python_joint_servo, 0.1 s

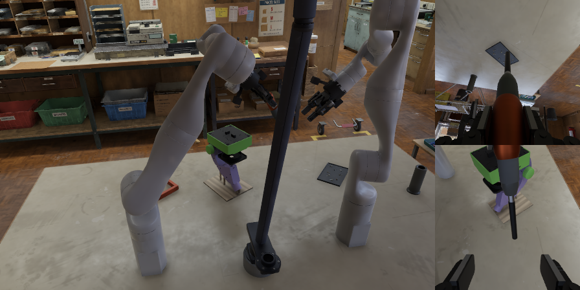R joints -22 16 8 106 -41 86 125, 400 -288 307, 0 71 -70, 99 -10 -10, 70. L joints -100 -38 -99 87 -79 87 -98, 416 -134 365, 3 -66 -75, 98 16 -10, 34. Camera -644 199 813, 86 -11 -50, -14 -99 -3
right.servo_j([-0.383, 0.279, 0.131, 1.855, -0.708, 1.501, 2.183])
right.gripper.move(0.070)
left.servo_j([-1.745, -0.655, -1.725, 1.519, -1.375, 1.514, -1.711])
left.gripper.move(0.034)

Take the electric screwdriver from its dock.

right.servo_j([-0.354, 0.284, 0.168, 1.864, -0.598, 1.393, 2.079])
left.servo_j([-1.758, -0.667, -1.643, 1.474, -1.367, 1.577, -1.930])
left.gripper.move(0.000)
